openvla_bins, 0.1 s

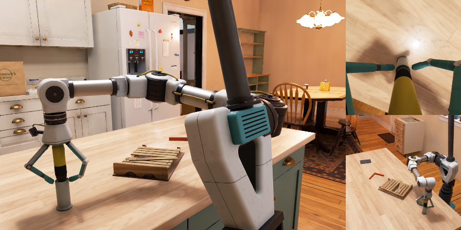R -339 219 823, 0 97 23, 68 -17 72, 47, tips 0 -30 167, 26 15 167, -26 15 167. Base. Camera 446, -1 -98 -20

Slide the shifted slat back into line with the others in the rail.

128 124 127 128 128 128 68 128 128 128 128 128 128 128 128 128 128 128 128
